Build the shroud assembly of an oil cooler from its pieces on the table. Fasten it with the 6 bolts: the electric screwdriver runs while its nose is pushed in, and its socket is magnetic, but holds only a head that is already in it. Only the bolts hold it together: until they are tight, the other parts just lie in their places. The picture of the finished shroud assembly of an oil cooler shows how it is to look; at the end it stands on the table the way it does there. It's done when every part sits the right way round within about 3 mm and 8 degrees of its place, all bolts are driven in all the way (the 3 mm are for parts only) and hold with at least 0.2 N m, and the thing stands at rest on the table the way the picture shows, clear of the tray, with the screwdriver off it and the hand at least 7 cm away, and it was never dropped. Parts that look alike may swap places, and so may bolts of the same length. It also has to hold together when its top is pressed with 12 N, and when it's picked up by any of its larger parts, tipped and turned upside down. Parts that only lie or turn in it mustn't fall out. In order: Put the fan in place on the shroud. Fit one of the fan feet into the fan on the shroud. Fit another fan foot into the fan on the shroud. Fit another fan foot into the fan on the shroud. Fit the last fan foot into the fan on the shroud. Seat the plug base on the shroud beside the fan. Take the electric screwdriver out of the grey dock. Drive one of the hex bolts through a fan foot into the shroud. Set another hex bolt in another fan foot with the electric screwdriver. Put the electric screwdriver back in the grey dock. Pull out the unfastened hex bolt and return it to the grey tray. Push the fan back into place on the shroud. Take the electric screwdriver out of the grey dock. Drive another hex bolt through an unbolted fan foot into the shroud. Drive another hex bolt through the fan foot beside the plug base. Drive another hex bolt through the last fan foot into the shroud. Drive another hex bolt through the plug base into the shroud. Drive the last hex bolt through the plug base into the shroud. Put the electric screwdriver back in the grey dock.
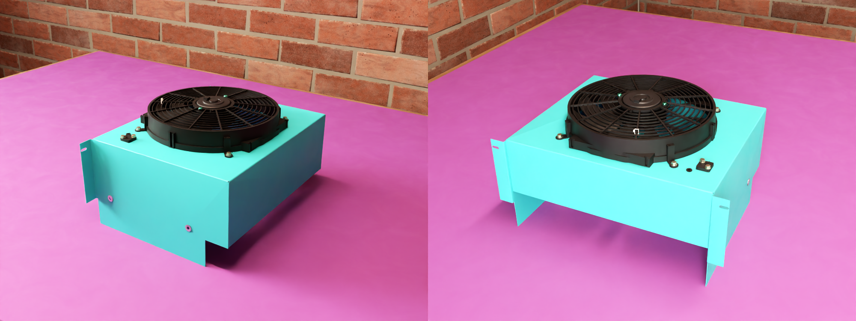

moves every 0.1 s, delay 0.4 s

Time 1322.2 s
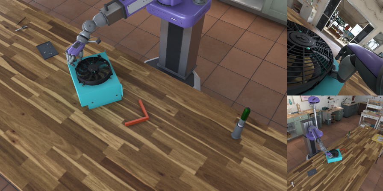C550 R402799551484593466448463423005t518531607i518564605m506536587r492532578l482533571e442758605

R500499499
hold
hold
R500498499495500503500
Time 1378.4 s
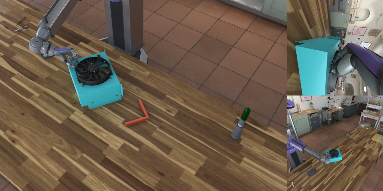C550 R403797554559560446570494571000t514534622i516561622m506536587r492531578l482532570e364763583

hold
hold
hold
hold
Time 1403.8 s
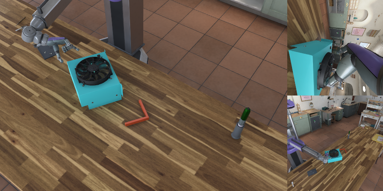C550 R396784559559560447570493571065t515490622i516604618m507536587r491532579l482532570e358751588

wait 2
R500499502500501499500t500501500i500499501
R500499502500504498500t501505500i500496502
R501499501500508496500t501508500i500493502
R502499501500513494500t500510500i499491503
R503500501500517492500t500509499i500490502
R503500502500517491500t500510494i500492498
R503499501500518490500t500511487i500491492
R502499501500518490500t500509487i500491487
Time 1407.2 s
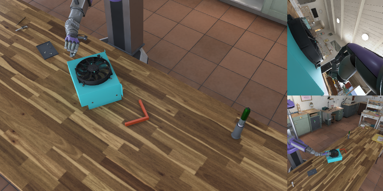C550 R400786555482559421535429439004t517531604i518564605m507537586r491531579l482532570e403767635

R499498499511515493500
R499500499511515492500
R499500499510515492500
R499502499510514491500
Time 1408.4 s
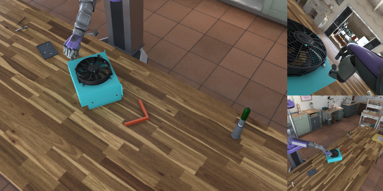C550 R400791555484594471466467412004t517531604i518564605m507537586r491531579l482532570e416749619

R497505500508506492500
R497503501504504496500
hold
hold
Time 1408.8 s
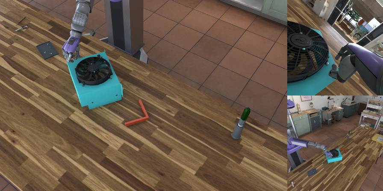C550 R401794555501599487452489413004t517531604i518564605m507537586r491531579l482532570e412745611

hold
hold
hold
hold
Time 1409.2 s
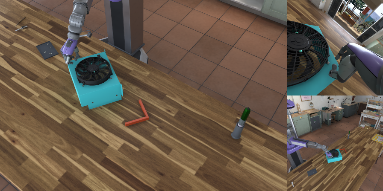C550 R400795555506600492448497415004t517531604i518564605m507537586r491531579l482532570e411745609

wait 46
R500500500t500502500i500498500
R503504499t500501500
R506508497500500499500t500504499i500496499m500499498r500499497l501499498
R506508497t501506497i501494497m500498496r500499496l501499496
R504507498t501507498i501494497m500498496r500499496
R502505499t500499501i500502501m500501502r500501501l500501502
R501505500i499504502l500501502
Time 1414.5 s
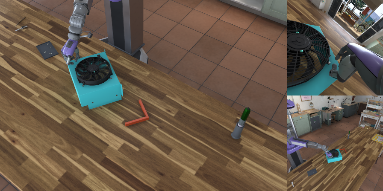C550 R401797554506600492448497415001t517533604i518562605m507536586r491531578l482532570e412746608

R501504501l500501502
R501503501l500500502
hold
hold
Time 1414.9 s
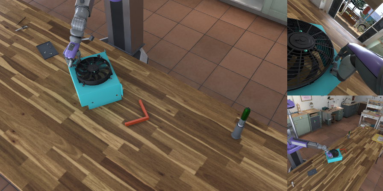C550 R403800553507599492448497415000t518536603i519561604m507536585r492531577l482532569e413749607

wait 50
R499500501501500499500
R500501501502500499500
R500501501502500499500
R500501501
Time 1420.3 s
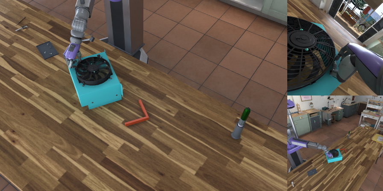C550 R403801553507599492448497415000t518534604i518562604m507537586r492532578l482532570e414750607

R499501501
hold
hold
hold
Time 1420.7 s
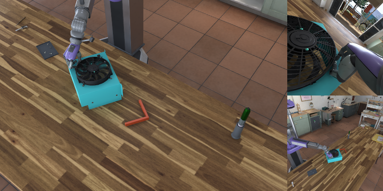C550 R403802553508600495448500415000t518534604i518561604m507537586r492532578l482532570e413750606

Ri500500501
Rt500499501
hold
hold
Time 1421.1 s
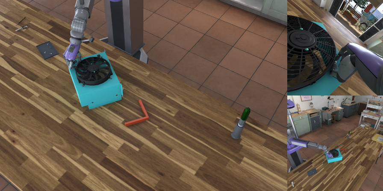C550 R403802553508600495448500415000t518534604i519561604m507537586r492532578l482532570e413750606

Rt499499501i499501502
hold
R500502502t500501501i500499501
Rt500502499i500498499
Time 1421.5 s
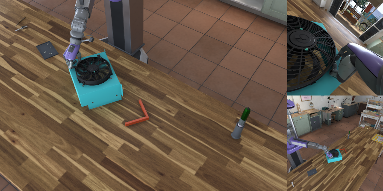C550 R403802553508600495448500415000t518534604i519561604m507537586r492532578l482532570e413750606

Rt501505498i501495498m500499497r500499497l501500498
Rt501507496i502493496m500498496r500499496l501499496
Rt501507497i501494497m500498496r500499496l502499496
Rt500505498i500496498m500498496r500499496l502499496
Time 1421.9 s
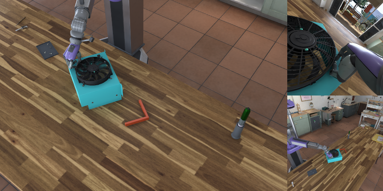C550 R403802553508600495448500415000t517535604i519560604m507537586r492532578l482532570e413750606

Rt500499502i499503502m499501504r500501503l500501502
R499499501t500498502i499504502m500501503r499501503l499502504
Rt500498502i499504502m500501503
Rt500498502m500501502r500500501
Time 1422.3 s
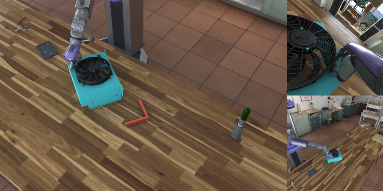C550 R403802553508600495448500415000t517538602i519557602m507534582r492531574l483531565e413750606

R500500501i499502502l500500502
hold
hold
Rt500498501
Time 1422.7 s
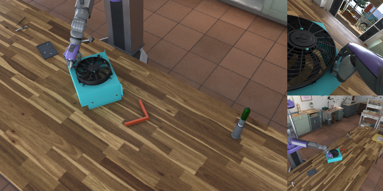C550 R403802553508600495448500415000t518537604i519560604m507536586r491532578l482533569e413750606

R499502501
R499503501
R499504501
hold
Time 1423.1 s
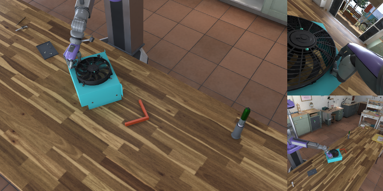C550 R403802553508600495448500415000t517536604i519560604m506536587r492532578l482532570e413750606

hold
hold
hold
Rt500500501i500500501
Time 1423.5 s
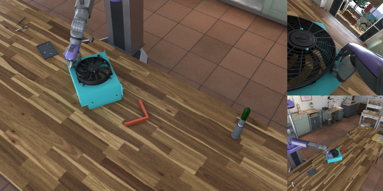C550 R403802553508600494448500415000t518536604i519560604m506536587r492532578l482532570e413750606

Rt500501500i500499500
Rt501504498i501496498m500499498r500499498l501500499
Rt501507497i501494497m500498496r500499496l501499496
Ri501494497m500498496l502499496
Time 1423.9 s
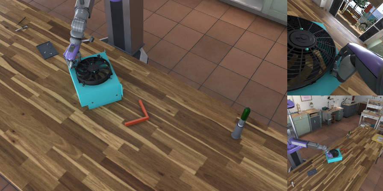C550 R403802553508600494448500415000t518536604i519560604m506536587r492532578l482532570e413750606

Rt501507498m500498496r500499496l502499496
Ri501495498m500498496r500499496l501499496
Rm500499496r500499496l501499496
Rm500499496r500499496l501499496
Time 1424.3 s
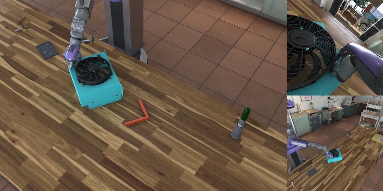C550 R403802553508600495448500415000t518538602i519557602m506534583r492531575l483531567e413750606

Rm500499496r500499496l501500497
Rt501505498i501496499m500499496r500499496l500500498
Rt501504498i500497499m500499496r500499496l500500498
Rm500499496r500499496
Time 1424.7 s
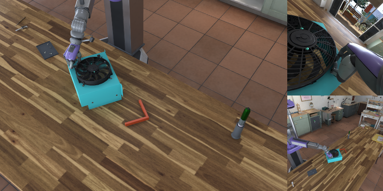C550 R403802553508600495448500415000t517538603i519557602m507533579r492530571l484530562e413750606

Rt501503499m500500497r500500496l500501499
Ri501498499l500501499
Rm500501498l500501500
Ri500497499m500501499r500501498
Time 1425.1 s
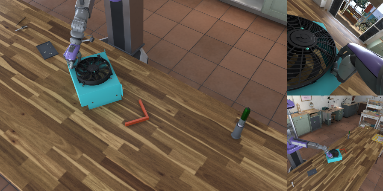C550 R403802553508600495448500415000t517538603i519557603m507531574r492528567l484530558e413750606

hold
Rt501504499m500500499r500500498
Rt501504498
Rl501500500
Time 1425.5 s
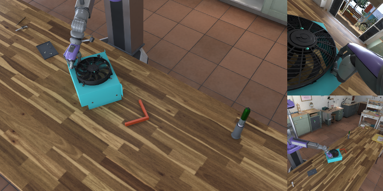C550 R403802553508600495448500415000t518538603i520558603m507532571r492529565l483531557e413750606

hold
hold
hold
hold
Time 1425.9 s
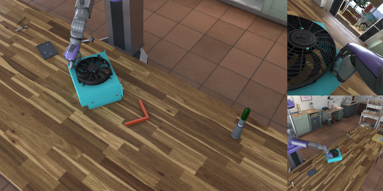C550 R403802553508600495448500415000t518538603i519558603m507532570r492529564l483531557e413750606

hold
hold
hold
hold
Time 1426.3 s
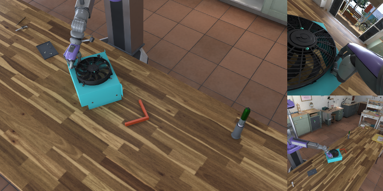C550 R403802553508600495448500415000t518538603i519558603m507532570r492529564l483531557e413750606

hold
hold
hold
hold
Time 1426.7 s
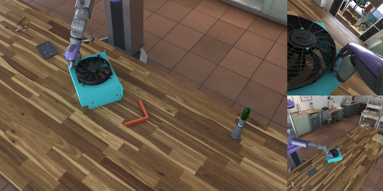C550 R403802553508600495448500415000t518538603i519558603m507532570r492529564l483531557e413750606

hold
R499502500
R499502500
hold
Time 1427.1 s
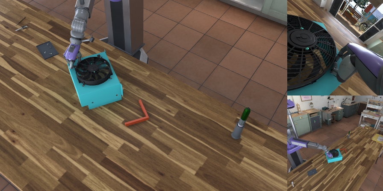C550 R403802553508600495448500415000t518538603i519557603m507532570r492529564l483531557e413750606

Rt500502499m500500501l500500501
Ri500498499l500500502
Rm500500502r499501500
Rt500502500m500501502l501500503
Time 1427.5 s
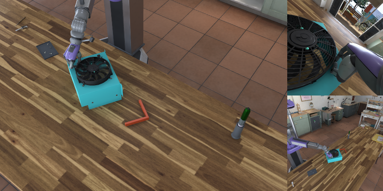C550 R403802553508600495448500415000t518538603i519557603m507532570r492529564l483531557e413750606

Rm500501503r499501501
hold
Ri500499500l501500502
Rm500500501
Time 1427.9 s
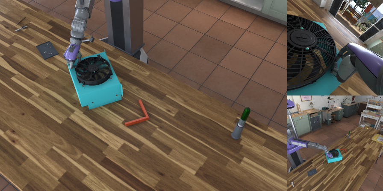C550 R403802553508600495448500415000t518538603i519557603m507532572r492529565l483531558e413750606

Rm500500501l501500502
Rt500501500r500499500
Rm500500501
Rm500500501l501500502
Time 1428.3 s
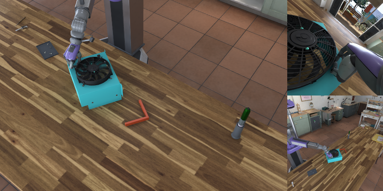C550 R403802553508600495448500415000t518538603i519557603m507533574r492530567l483531559e413750606

Rm500500502
Rr500501500
hold
Rl500501502
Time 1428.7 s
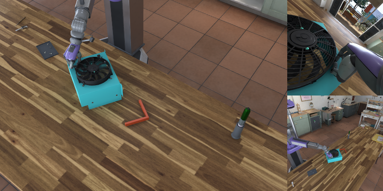C550 R403802553508600495448500415000t518538603i519557603m507533575r492529568l483531560e413750606

hold
R498501500
R498500500l501500501
Rm500501501
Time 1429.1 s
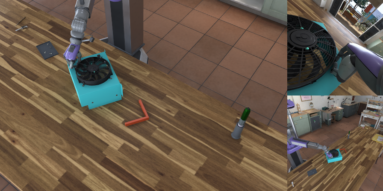C550 R403802553508600495448500415000t518538603i519557603m507533576r492530569l483531561e413750606

hold
Rm500501502r499500500l501500502
Rt500499500i500501500m500501502r499500502l500500503
Rm500501504r500500503l500501504
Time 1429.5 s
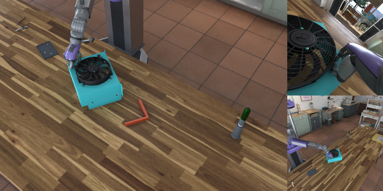C550 R403802553508600495448500415000t518538603i519557603m507533577r492530569l483531562e413750606

hold
Rt500502499i500498499
R499499500t500505498i501496498m500499498r500500497l501500499
Rt500506498i501495498m500499496r500499496l501500496
R499499500m500499496r500499496
Rt500505498i500497499m500499496r500499496l501500496
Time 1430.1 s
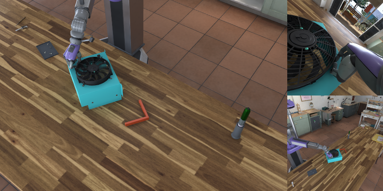C550 R403802553508600495448500415000t518537603i519558603m507534581r492530573l482531565e413750606

Rt500504498i500498499m500499496r500499496
Rt500503499i500499500r500500497l501500500
Rt500502499i500501500m500500501r499501500l501500502
Rm500501504r499501503l500500504
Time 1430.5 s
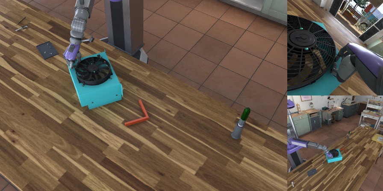C550 R403802553508600495448500415000t518538604i519556603m507533577r492529569l483531561e413750606

R499499500t500501499m499501506r499501504l500500505
Rt500501500m499503507r499501506l500500505
R499499501m499502506r500502505l500500504
Rm500503505r500501503
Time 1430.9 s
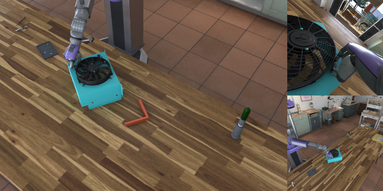C550 R403802553508600495448500415000t518538604i519557603m507533576r492529569l483531561e413750606

Rm500501503r500501503l500501502
Rm500501503l500501502
Ri500500501r500500502l500501504
hold
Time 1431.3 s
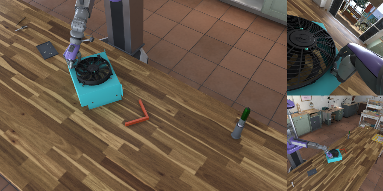C550 R403802553508600495448500415000t518538604i519557603m506536584r492531575l482531566e413750606

Rm500500501
Rt499502500
R499498500
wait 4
Rt500503498
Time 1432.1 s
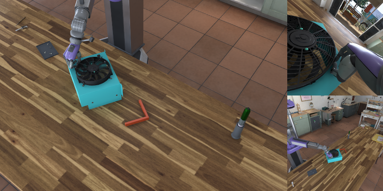C550 R403801553508600495448500415000t517537605i519557604m506536587r491531578l482532570e413749606

hold
hold
hold
Rt500503498
hold
Rt501504497
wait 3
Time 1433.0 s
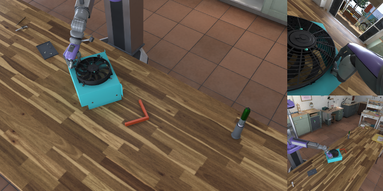C550 R403802553508600495448500415000t517537605i519557604m506536587r491531578l482532570e413749606

hold
hold
hold
Rt501504497
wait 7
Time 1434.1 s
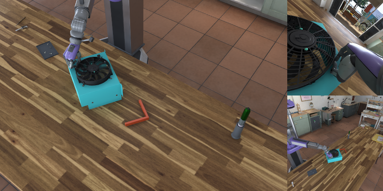C550 R403802553508600495448500415000t518538604i519557604m506536587r491531578l482532570e413749606

hold
hold
Ri499500499
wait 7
Rt500504497
R500499501
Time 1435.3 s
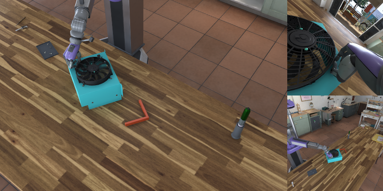C550 R403802553508600495448500415000t517538604i519558603m506536587r491531578l482532570e413749606

R500500501
R500500501
R500500501
hold
Rt501504498i500500501
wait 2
Ri500499500
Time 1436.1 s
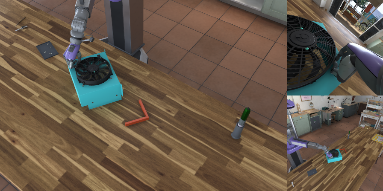C550 R403802553508600495448500415000t517538603i519558603m506536587r491531578l482532570e413750606

Rt501503498
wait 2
Rt501502499i501498499m500500499r500500499
Rt501504499i501496498m500499497r500499496l500500498
Rt501506497i501494496m500498496l501499496
Ri501495497m500498496r500499496
Rt501507497m500498496r500499496l502500496
